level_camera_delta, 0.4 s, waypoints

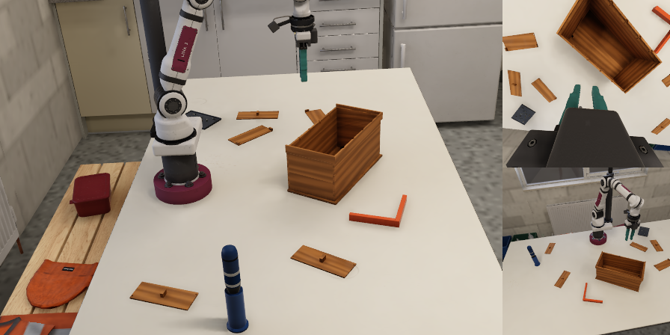R 100 682 1728, -1 100 -1, 2 -1 -100, 22. Camera 975, -4 49 87, 100 8 0

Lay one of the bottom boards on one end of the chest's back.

R529606602501489498500
